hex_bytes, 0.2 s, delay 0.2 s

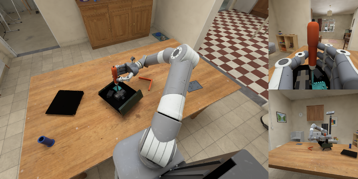R -117 545 532, -76 -2 -65, -65 4 76, 23, tips 0 -26 175, 30 20 178, 0 20 178, -30 21 177. Base. Camera 774, 0 79 62, 100 0 0

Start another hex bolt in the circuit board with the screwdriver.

8027FC7F3800800800F2A800800800800800800800800800800800800800800800
